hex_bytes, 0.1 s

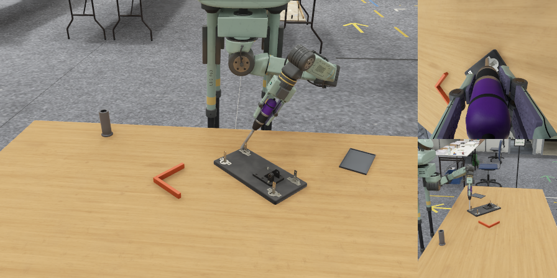R 190 630 1267, -48 88 -1, 88 48 0, 36. Base. Camera 788, 0 50 87, 100 1 0

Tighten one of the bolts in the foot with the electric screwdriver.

7FE7C879D800800800D45800800800
